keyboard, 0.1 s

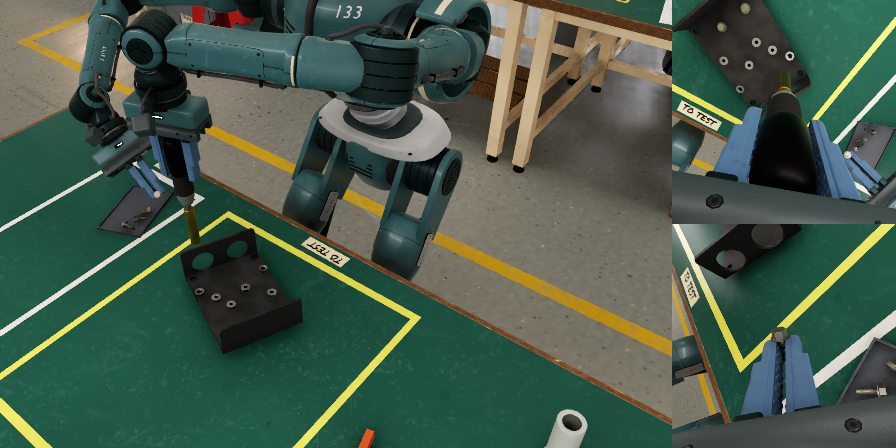R -358 779 1003, 59 66 -48, -81 41 -43, 5. L -243 582 803, 1 100 2, -95 0 32, 36. Base. Camera 867, -1 65 76, 100 1 0

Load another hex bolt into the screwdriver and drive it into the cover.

R> d5 r3 s11 k5 q3 l2 x5 L> a10 r6 w18 x36
